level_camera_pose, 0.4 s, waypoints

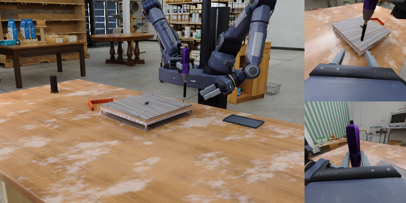R 146 209 1289, 9 3 -100, -100 0 -9, 30. L 231 330 1271, -89 45 -5, -6 0 100, 64. Base. Camera 431, 0 27 96, 100 0 0
R536552572509503400400500491030 L558582568411545495494500600064 B500500500

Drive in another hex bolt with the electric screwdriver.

R537552580519503402402501481000 L558583568
